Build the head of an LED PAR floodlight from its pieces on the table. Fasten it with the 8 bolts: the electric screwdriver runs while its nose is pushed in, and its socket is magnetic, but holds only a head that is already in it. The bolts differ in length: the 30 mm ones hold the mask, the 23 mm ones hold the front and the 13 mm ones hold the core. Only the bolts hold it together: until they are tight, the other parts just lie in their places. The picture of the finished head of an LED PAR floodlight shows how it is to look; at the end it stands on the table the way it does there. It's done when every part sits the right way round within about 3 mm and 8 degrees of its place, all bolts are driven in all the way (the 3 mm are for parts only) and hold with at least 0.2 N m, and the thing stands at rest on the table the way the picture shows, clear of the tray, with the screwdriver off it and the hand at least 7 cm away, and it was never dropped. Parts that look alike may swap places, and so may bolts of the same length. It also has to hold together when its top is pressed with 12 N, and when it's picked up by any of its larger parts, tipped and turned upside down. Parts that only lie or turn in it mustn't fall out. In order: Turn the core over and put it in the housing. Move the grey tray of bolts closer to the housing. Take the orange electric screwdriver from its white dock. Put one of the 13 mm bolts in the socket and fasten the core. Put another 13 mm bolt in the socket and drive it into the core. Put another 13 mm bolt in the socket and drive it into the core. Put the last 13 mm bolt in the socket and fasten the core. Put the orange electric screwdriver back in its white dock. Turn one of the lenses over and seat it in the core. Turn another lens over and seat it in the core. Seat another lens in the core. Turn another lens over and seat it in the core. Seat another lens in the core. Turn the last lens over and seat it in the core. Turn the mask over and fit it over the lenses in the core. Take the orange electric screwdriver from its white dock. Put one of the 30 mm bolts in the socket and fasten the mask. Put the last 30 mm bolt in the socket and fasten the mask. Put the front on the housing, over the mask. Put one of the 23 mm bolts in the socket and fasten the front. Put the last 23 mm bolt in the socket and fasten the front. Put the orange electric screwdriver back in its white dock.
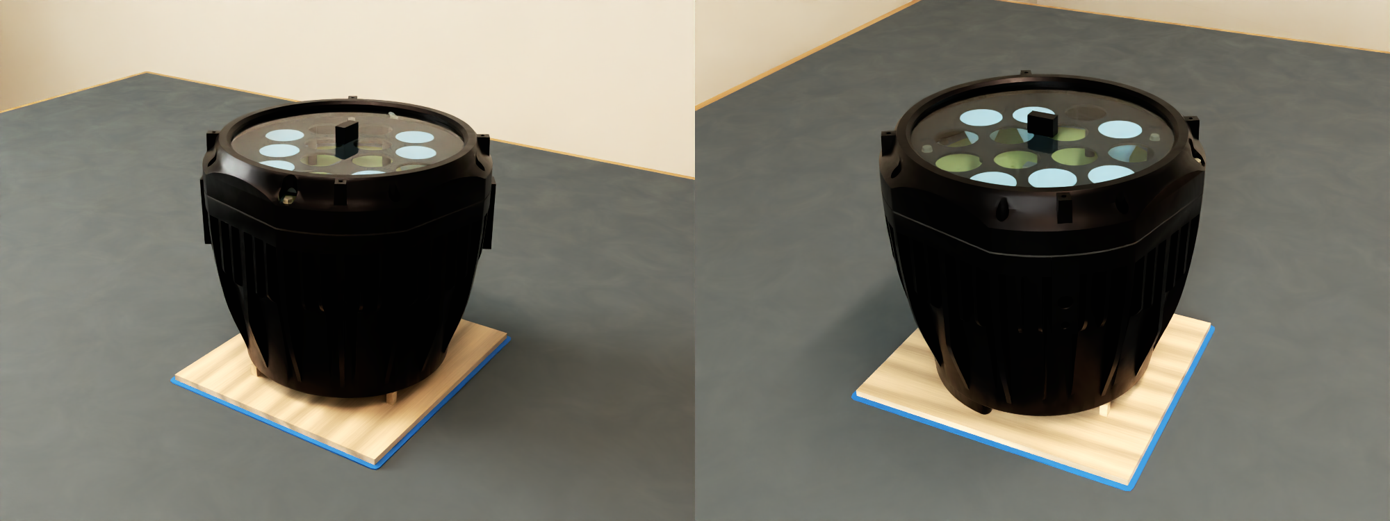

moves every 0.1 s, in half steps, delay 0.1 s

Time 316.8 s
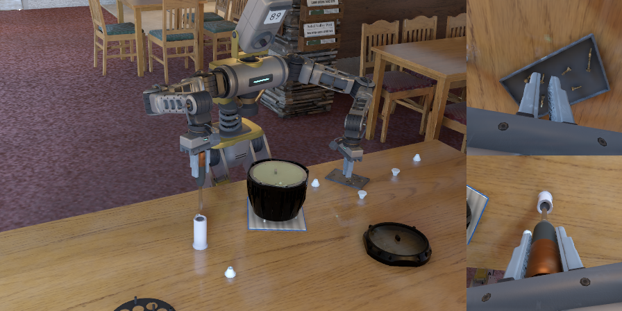C526 R483683598501600500430501428030e446649657 L618738705500600500475500597012e640674773

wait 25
L500502500
L500506502
L500512502
L500518502
L500522502500500500497
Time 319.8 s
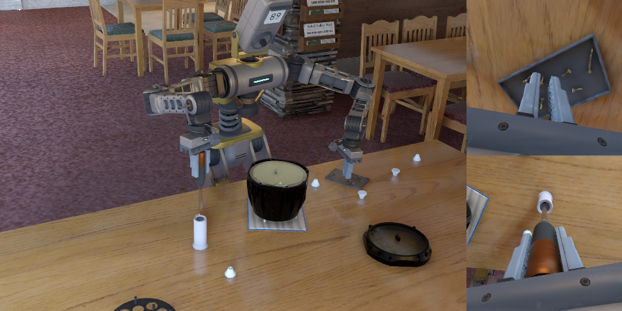C526 R483683598501600500430501428030e446649657 L618741705500600500475500597012e639675773

L500522500
L502518500
L502512500
L500510500
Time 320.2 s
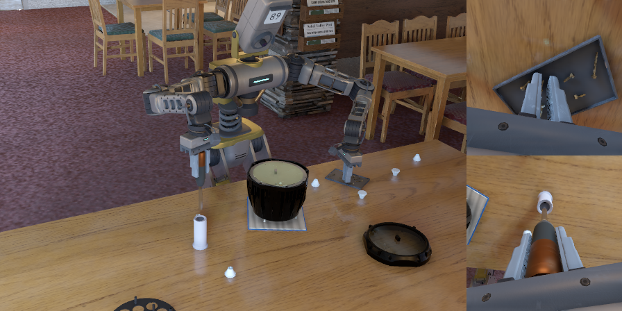C526 R483683598501600500430501428030e446649657 L618745705500600500475499597009e639677773

L500506500
L500504500
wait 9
L500504500500500500491
hold
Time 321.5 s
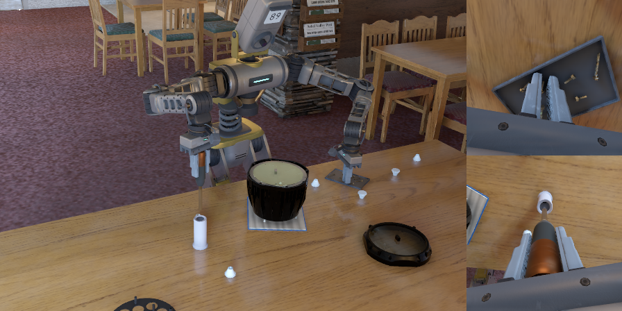C526 R483683598501600500430501428030e446649657 L618745705500600500475500597009e639677773

hold
hold
hold
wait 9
R504498503 L500502502
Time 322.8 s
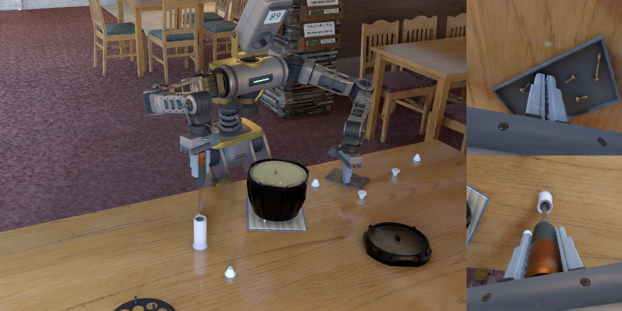C526 R483683598501600500430501428030e446649657 L618745705500600500475500597002e639677773

R511494504 L500498502
R522490510500496500500 L500490502
R539484518500492500500 L500478500500496502500
R556476525500492500500 L496468497499490504500
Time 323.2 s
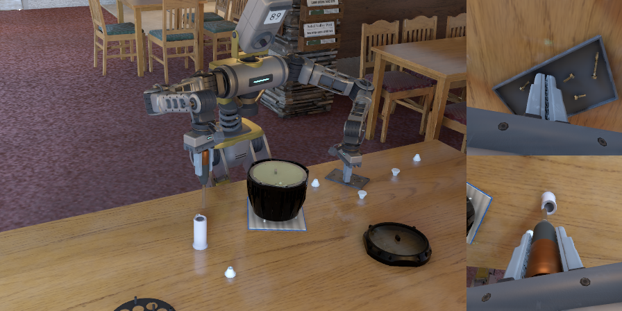C526 R487682600501600500432500427030e447649657 L618744705500600500474500597002e639677773

R575470532500490500500 L491464494500482510500
R586466541500488500500 L485466491499472514500
R589466545500486500500 L480470486498462520500
R589466547500486500500e543478490 L477474483500454524500
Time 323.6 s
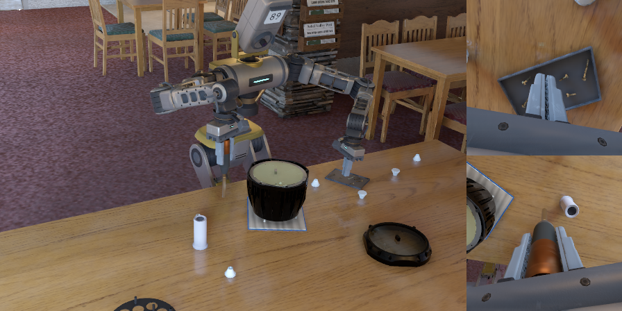C526 R506674608501600500439500421030e455646654 L615736703489599498455497589002e640675774

R586466551500486500500e542466494 L475478481503450527500
R583466554500486500500e539458499 L471478480505446529500
R581466558500486498500 L469478480505446529500
R583468558500486498500e546458503 L471478480507446530500
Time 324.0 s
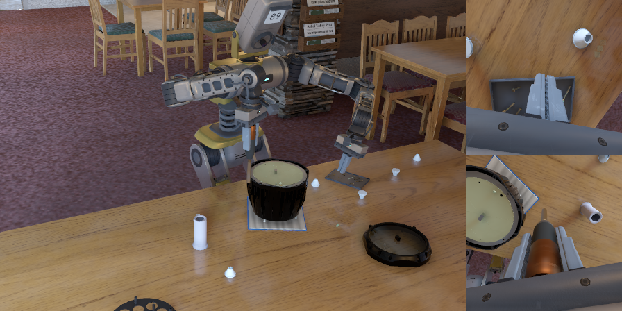C526 R522668618500600500446500416030e462640653 L610731700473596494429484568002e639676774

R584468561502486500500 L473478481510446532500
R582466564500486500500e556458506 L473478481512448533500e500502502
R579468566500486500500e555456512 L473478481514450531500
R577468569500486500500 L475478483516450532500
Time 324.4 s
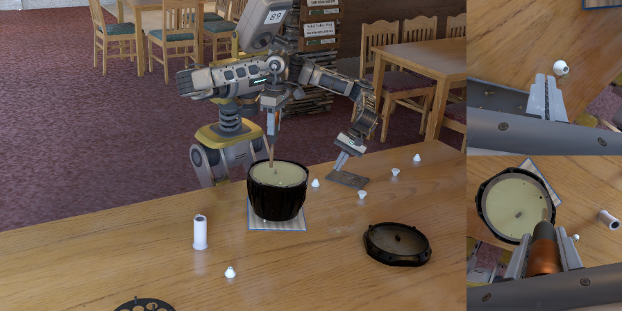C526 R540662632500600500456500410030e473632653 L604727695455588487415461534002e639678774

R574470571500484500500e561470513 L475478483518450534500
R574472573500484500500 L475476483520450534500
R571474576500486500500 L473474481522452535500
R571478578500484498500e563476522 L473476479522454537500
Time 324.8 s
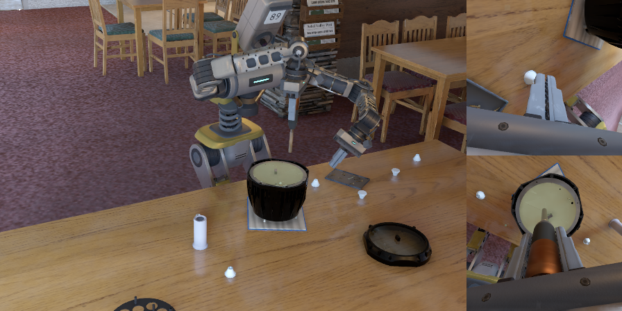C526 R556656648500600500466500406030e487624657 L598722692440577479422438495002e639680775

R569480578500484498500 L475476479524456537500
R565484575500484500500 L477474481526458537500
R558488570500486500500 L477474481528460538500
R550494560500488500500e548488527 L477476479529460538500
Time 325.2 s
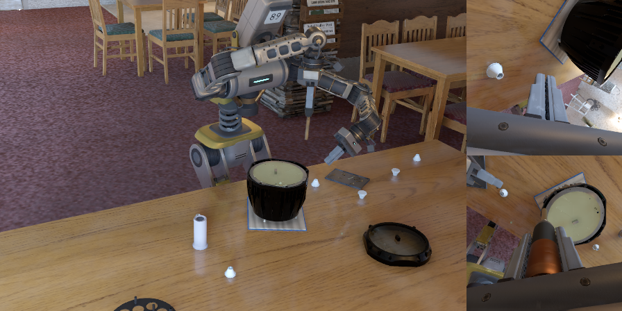C526 R572652666500600500479500402030e504620663 L592716687427562470453424456002e638682775

R537498544500490498500 L477476479531462538500
R525502529 L477476481531464540500
R512504514502498500500 L479476482531464540500e499504504
R505504505 L479476482533466541500
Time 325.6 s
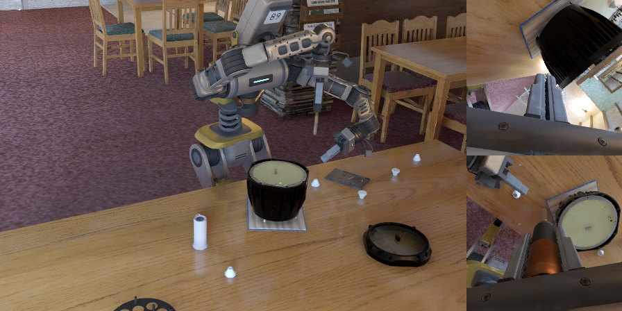C526 R578652673501600500483500401030e509619666 L588711683421549463486427433002e637684775

R500502502500498500500 L479476482533468543500
L477476481533470543500
R500498500 L479476482535472543500
L481474480534474545500
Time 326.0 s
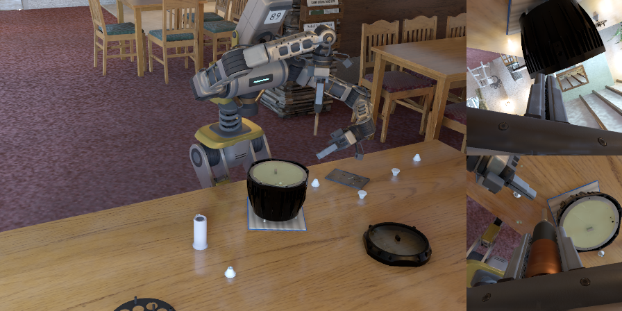C526 R578653673500600500484500401030e509619666 L583706679418534455524449418002e637686776

L481476482534474545500
L483474485533478543500e500500502
L486474485528482536500
L488474488523486529500e498506500
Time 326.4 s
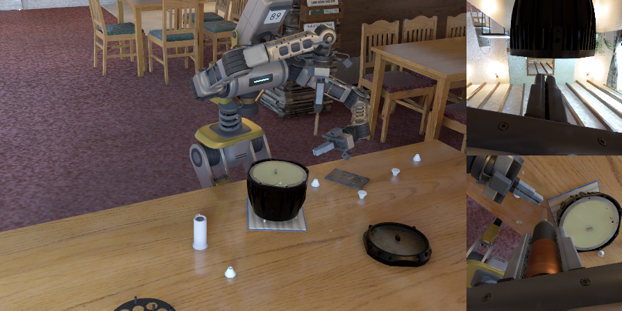C526 R578653673500600500484500401030e509619666 L579700675418520447551483415002e636687776

L489478492516488521500
L495482495510492514500
L498486498
L500490500502500502500
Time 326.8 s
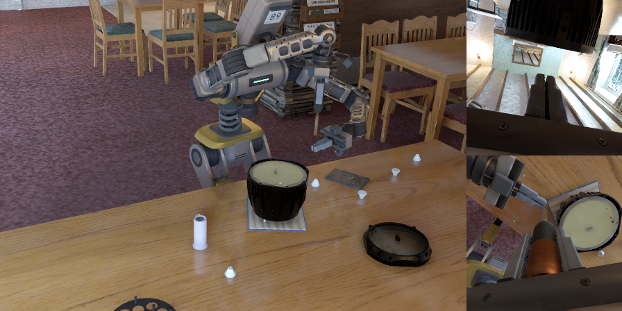C526 R578653673500600500484500401030e509619666 L578696674419514443558500419002e636688776

hold
hold
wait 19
L500500500500500500509
hold
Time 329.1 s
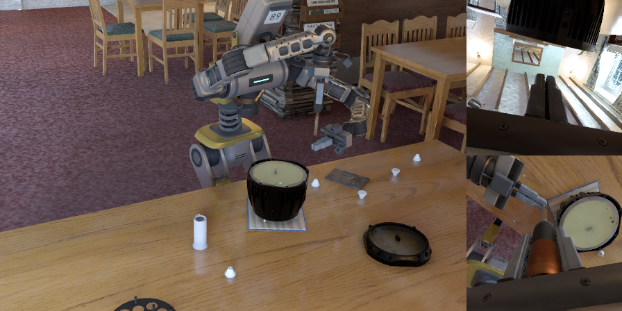C526 R578653673500600500484500401030e509619666 L578695674419514443558500418002e636687776

hold
hold
L500500500500500500509
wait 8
R500506500
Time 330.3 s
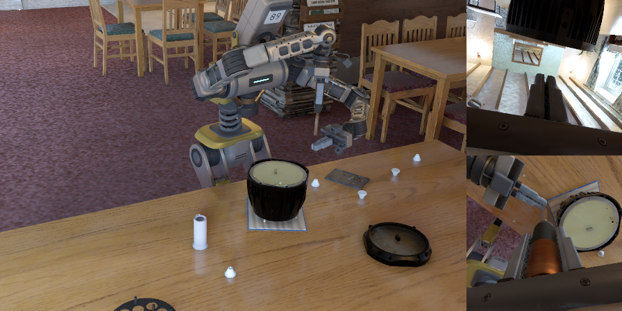C526 R578653673500600500484500401030e509619666 L578695674419514443558500418003e636687776

R500522502e494498499
R500538502e489498496
R498534502
R498518500
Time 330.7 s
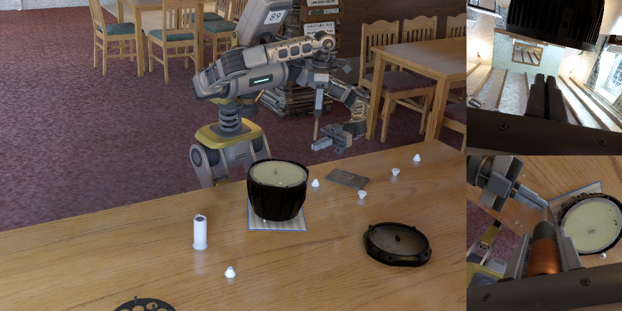C526 R578659674500600500484500401030e508619665 L578695674419514443558500418003e636687776

R500504500 L500500500
hold
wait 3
R500500500
hold
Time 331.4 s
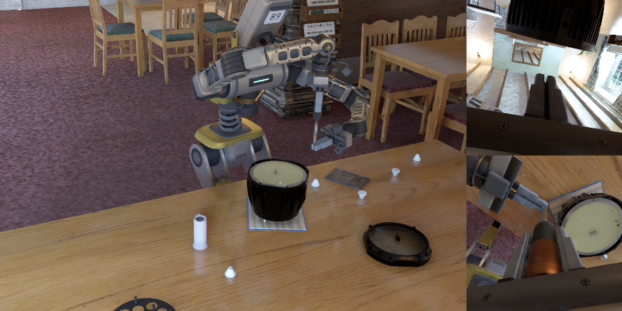C526 R578660674500600500484500401030e508620665 L578695674419514443558500418003e636687776

R500502500e498496502
R500504500
R500504500
R500504500
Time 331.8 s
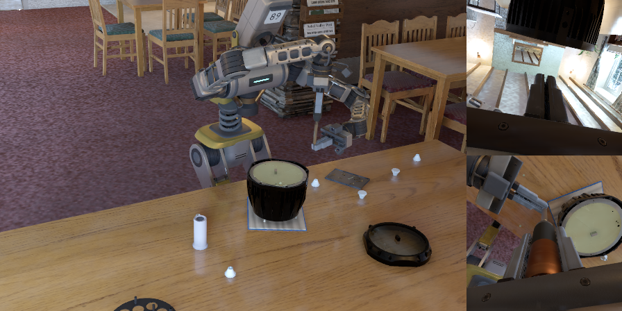C526 R578661674500600500484500401030e508619665 L578695674419514443558500418003e636687776

R500504500500506500500
R500504500500512500500
R500502500500524500500
R500502500500536500500
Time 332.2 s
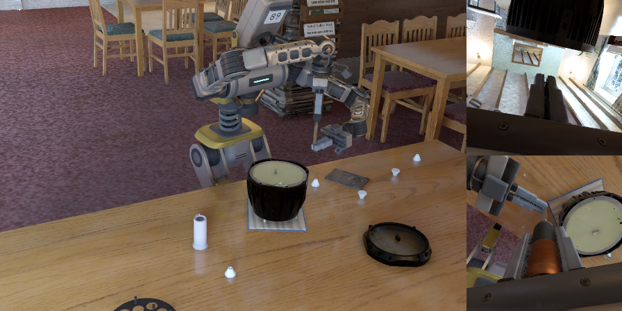C526 R578661674500600500478500403030e508620665 L578695674419514443558500418003e636687776

R500502502500544500500
R500502502500548500500e495488507
R500500502500550500500
R498500500500550500500
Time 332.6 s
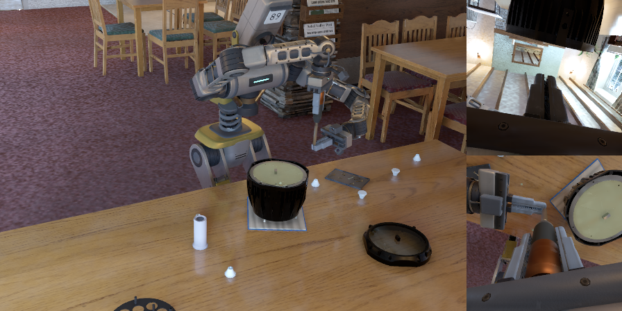C526 R578662674500600500443500418030e507617666 L578695674419514443558500418003e636687776

R498500500502550500500
R500500500502552500500e497488507
R500500502500552500500
R500500502500550500500
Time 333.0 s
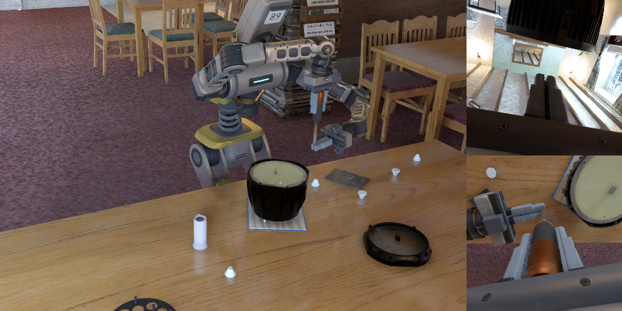C526 R578661673500600500419500442030e507616667 L578695674419514443558500418002e636687776

R500500502500550500500
R500500500500550500500
R500500502502550498500e496488509
R500502502502550498500
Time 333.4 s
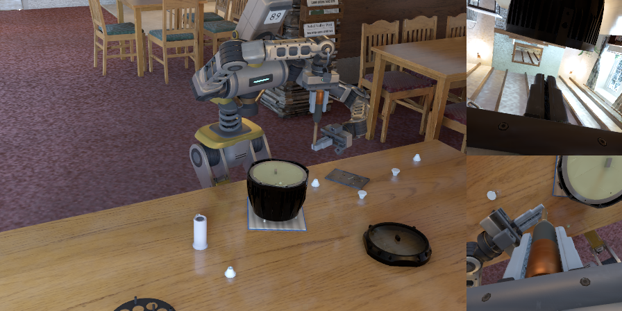C526 R578662673500600500402500481030e506613669 L578695674419514443558500418003e636687776

R502500502500550500500
R502500502500548500500
R500500502502540498500
R500500502502530498500
